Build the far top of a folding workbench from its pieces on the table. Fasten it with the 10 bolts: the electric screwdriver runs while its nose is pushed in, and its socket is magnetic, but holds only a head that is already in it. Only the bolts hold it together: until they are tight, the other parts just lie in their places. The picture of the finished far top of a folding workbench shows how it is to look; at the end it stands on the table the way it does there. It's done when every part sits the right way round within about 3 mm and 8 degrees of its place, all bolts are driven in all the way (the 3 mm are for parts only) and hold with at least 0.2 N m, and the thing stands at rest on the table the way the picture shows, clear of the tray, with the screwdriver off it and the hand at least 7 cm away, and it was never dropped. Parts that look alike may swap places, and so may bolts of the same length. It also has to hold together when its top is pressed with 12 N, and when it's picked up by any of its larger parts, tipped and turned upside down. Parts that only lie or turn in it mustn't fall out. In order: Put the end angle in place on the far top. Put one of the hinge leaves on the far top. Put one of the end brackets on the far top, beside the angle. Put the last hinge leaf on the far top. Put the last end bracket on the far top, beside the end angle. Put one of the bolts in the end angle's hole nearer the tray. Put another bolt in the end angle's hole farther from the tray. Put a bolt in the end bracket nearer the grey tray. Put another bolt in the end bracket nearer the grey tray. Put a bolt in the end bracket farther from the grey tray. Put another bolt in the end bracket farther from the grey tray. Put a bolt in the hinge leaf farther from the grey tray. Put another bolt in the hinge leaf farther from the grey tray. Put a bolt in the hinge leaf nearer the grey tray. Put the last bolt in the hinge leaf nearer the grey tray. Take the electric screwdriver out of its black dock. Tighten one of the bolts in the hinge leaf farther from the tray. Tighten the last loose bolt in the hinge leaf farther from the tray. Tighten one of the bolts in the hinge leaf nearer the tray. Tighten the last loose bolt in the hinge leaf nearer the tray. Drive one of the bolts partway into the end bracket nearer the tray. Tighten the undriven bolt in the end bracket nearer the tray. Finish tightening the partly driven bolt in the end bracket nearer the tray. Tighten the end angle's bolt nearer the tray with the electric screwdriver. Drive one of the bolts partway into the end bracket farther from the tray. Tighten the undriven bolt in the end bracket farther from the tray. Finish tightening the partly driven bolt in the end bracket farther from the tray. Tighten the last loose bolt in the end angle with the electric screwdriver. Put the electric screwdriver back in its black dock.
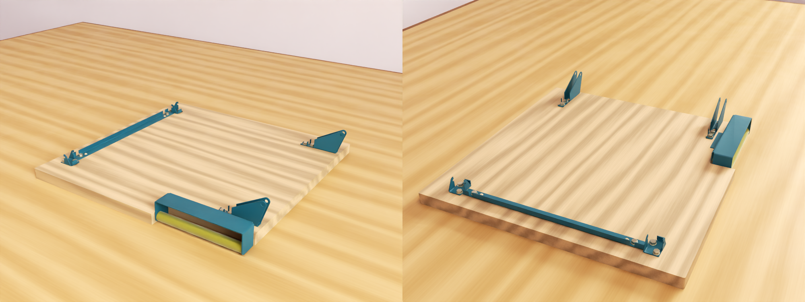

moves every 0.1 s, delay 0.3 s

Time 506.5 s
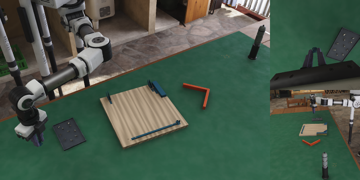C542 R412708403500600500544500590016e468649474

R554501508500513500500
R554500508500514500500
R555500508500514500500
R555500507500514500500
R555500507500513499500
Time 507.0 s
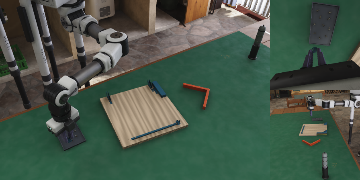C542 R439708407500600500564500577016e484651486

R554500508500513499500
R554500508500514499500
R554501508500514500500
R550504508500512500500
R544508507500510500500
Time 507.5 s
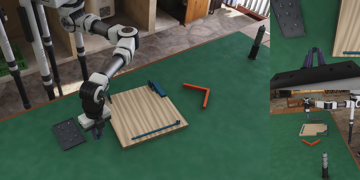C542 R467708411500600500581500559016e494651497

R535512506500507500500
R525514505500504499500
R515513503500502499500
R508510501
R504506500
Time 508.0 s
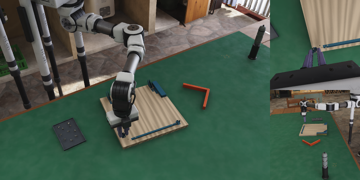C542 R491711414500600500591500542016e499653504

hold
hold
hold
hold
hold
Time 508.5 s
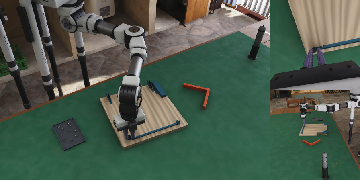C542 R495715415501600500592499540016e500655505

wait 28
R500501500
R500502500
R500504501
R500506501
R500506500
R500504500
hold
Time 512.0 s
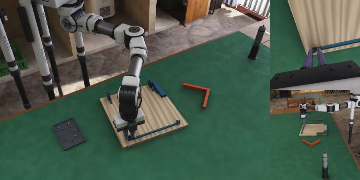C542 R495716415501600500592499540016e500655505

hold
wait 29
R500501500
hold
hold
hold
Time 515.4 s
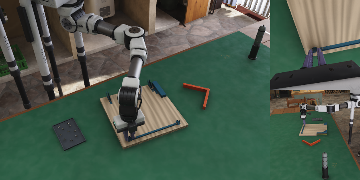C542 R495718415501600500592499540016e500656505

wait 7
R500500500500500500514
R500500500500500500507
hold
hold
R500500500500500500496
hold
hold
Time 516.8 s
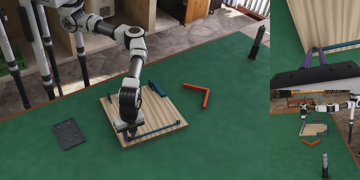C542 R495718415501600500592499540029e500656505

hold
hold
R500500500500500500497
hold
hold
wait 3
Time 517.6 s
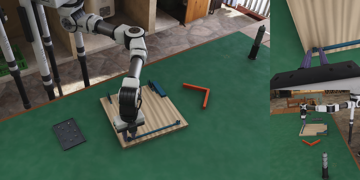C542 R495718415501600500592499540025e500656505

R500496500
R500485500
R500479500
R500485500
hold
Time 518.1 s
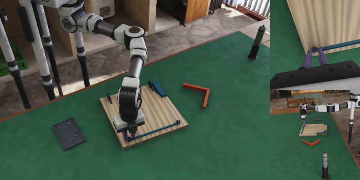C542 R495717415500600500592499540022e500656505

hold
hold
hold
hold
hold
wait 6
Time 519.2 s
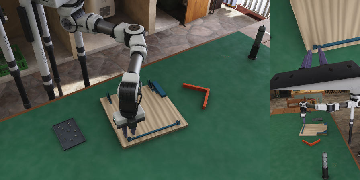C542 R495712415501600500592499540022e500653505

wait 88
R500500500500500500495
R498498500500499501500
R495494500
R489490501501497503500
R483487501502494507500
R477488502504489512500
R471491503507485517500
R467495504510483521500
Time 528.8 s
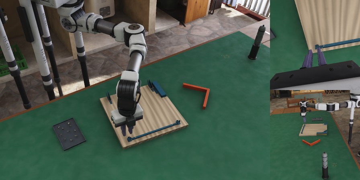C542 R492709416497600501590502543017e500653505

R466497504512481523500
R467498504514480523500
R467498504516481522500
R467497504517482522500
R467496503518483522500
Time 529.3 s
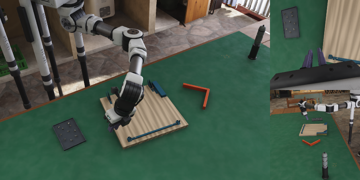C542 R477706417464593510570520568017e498657502

R468496503520484521500
R469497503521486520500
R470501503519489518500
R472506502516492515500
R475514502511494510500
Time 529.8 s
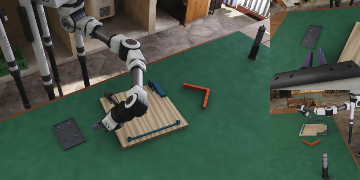C542 R460704419429567520539514591017e495667498

R478521502506497506500
R482524502503499503500
R484524502
R488520501
R492514501
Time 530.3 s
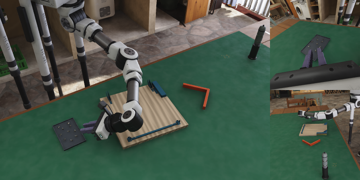C542 R447710421415547524527500596017e491678497

R496507500
hold
hold
R500500500
hold
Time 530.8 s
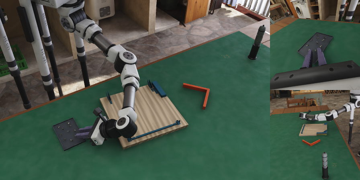C542 R443717421415547524527499596017e490683497

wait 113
R500500500500500500497
R499501500500499500500
R497502501500499500507
R494503502500498500500
R492503502500498500500
R492504501
R495505501500499500500
R498505501
R500504500
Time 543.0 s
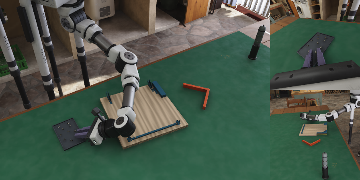C542 R441718422414547522524499597014e491685499

hold
hold
hold
hold
hold
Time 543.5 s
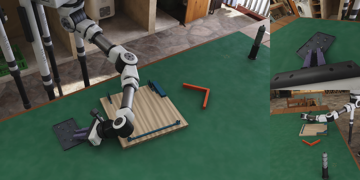C542 R439720422414547521524499597014e490686499

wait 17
R500500500500500500497
hold
hold
R500500500500500500497
hold
R500500500500500500497
hold
hold
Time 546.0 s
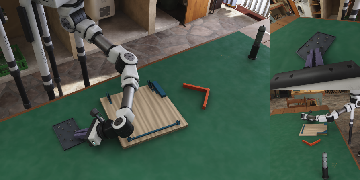C542 R439720422414547521524499597006e490686499

R500500500500500500508
hold
hold
hold
hold
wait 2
